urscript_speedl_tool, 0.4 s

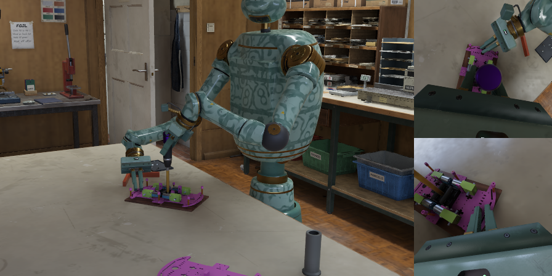R -248 595 1761, 18 67 -72, -97 0 -24, 10. L -140 444 1716, -51 83 21, 36 -1 93, 31. Base. Camera 626, 0 23 97, 100 -1 0

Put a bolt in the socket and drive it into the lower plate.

speedl(in_tool([0.000, 0.000, 0.000, 0.00, 0.00, 0.00]), a=5) # right
rq_move(232) # right
speedl(in_tool([0.000, -0.006, 0.003, 0.01, 0.00, 0.00]), a=5) # left
rq_move(205) # left
set_base([0.000, 0.000, 0.000])
